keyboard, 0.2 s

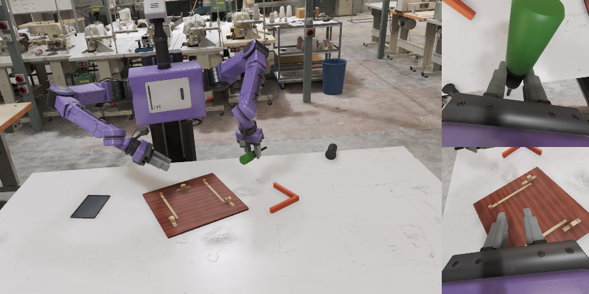R -248 645 1233, 81 59 2, 3 0 -100, 30. L 83 689 1357, 15 96 25, -88 2 47, 31. Base. Camera 1562, -3 43 90, 100 7 0

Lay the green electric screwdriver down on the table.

L> d4 f24 w9 i3 e1 l1 x31
